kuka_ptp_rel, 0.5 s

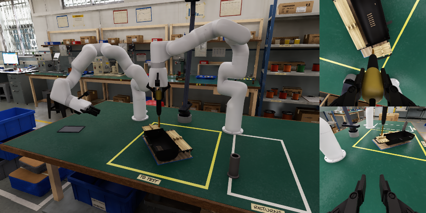R joints -31 31 -16 105 29 108 -166, 367 -482 135, -28 86 -42, 95 31 0, 30. L joints 25 -1 33 112 0 69 -102, 309 -68 264, 0 1 -100, 35 -94 0, 34. Camera 1280 342 530, -88 -37 -30, -38 92 -2

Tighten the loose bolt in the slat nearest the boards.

L: PTP_REL {A1 0.03, A2 0.17, A3 0.03, A4 -0.02, A5 -0.10, A6 -0.12, A7 0.10}
L: GRIP(0.0)
